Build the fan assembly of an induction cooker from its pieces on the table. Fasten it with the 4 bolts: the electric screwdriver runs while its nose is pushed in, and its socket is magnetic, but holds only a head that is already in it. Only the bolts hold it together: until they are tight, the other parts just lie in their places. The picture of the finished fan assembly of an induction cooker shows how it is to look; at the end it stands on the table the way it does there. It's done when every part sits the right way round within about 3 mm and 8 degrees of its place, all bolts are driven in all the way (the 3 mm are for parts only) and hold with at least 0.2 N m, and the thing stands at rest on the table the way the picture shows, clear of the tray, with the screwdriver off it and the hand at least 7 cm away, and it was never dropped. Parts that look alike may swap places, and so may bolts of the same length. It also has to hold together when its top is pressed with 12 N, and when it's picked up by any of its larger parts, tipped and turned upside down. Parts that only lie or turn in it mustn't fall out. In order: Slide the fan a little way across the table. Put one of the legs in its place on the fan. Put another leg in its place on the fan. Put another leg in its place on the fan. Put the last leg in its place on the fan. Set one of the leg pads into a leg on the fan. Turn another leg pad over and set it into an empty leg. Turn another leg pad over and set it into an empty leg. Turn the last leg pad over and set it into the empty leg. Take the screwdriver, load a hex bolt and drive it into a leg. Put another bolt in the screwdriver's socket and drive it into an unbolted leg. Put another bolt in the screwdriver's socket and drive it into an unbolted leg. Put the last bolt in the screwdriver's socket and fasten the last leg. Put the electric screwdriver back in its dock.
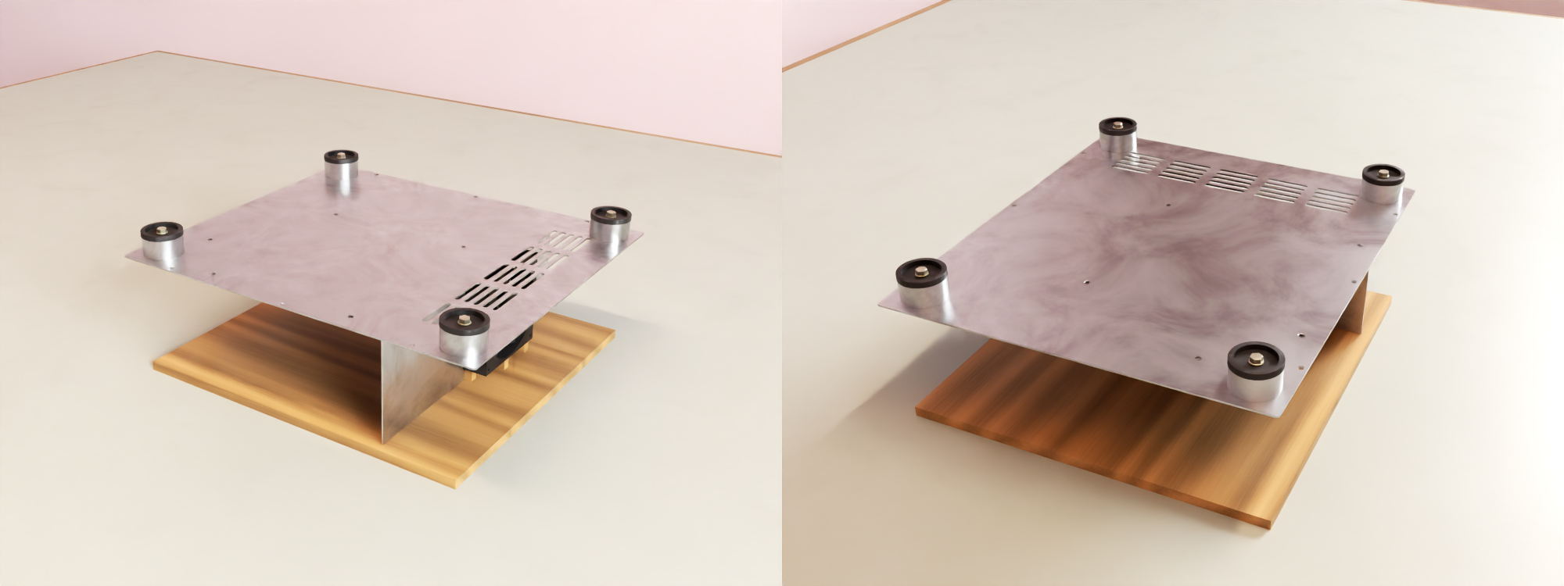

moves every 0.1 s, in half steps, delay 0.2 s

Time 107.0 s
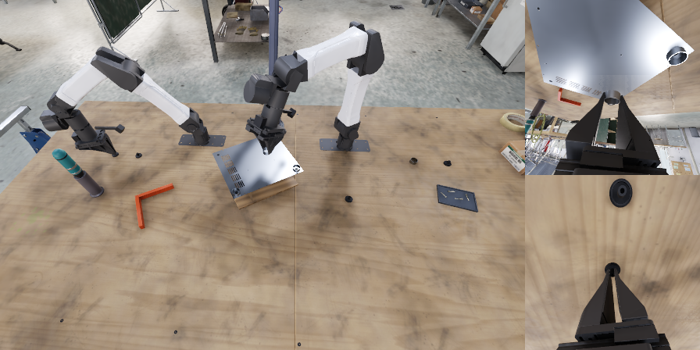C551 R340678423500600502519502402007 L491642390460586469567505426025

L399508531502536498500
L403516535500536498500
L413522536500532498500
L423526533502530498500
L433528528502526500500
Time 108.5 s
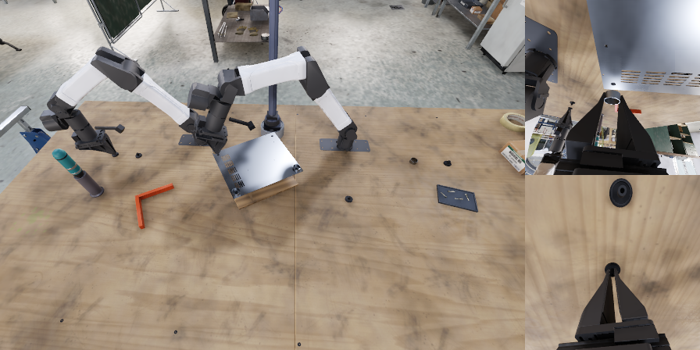C551 R340678423500600502519502402007 L452652402450586491526505404025

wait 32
L500502504
L500508504498502504500
L500510504
L500506504499502506500
L498500504
L498494504499502506500
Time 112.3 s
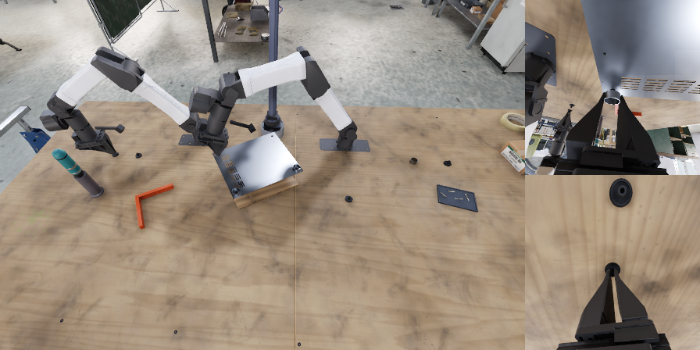C551 R340678423500600502519502402007 L452656402450586491526505404025

L498494504
L501494506500502504515
L501494506500502502513
hold
L500492504
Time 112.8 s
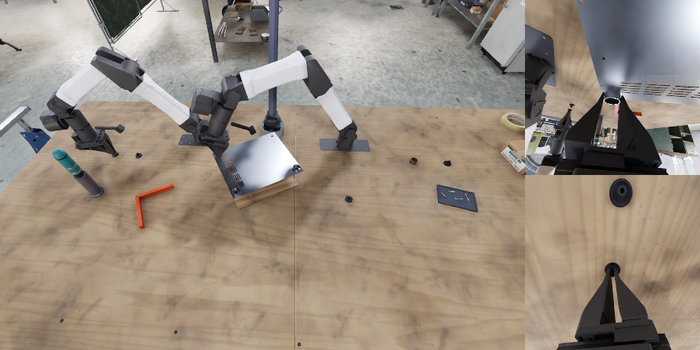C551 R340678423500600502519502402007 L452657402448585490526505404040

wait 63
L500492502
L502488496500498500500
L505480491500496498500
L513454491500492500500
L523436489500486502500
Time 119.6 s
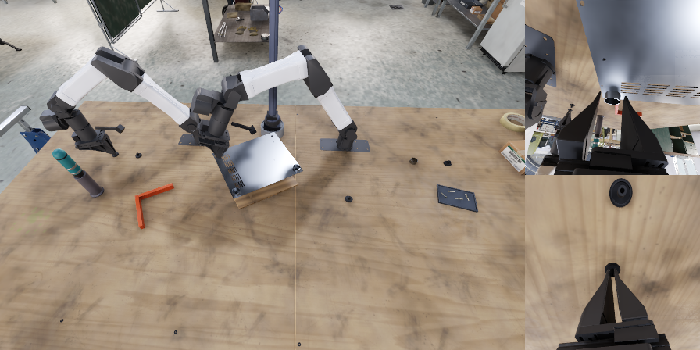C551 R340678423500600502519502402007 L453656402449585490527505404038

L553438490502476498500
L582446491502468496500
L598456491502462496500
L602468491502462496500
L601484489502460496500
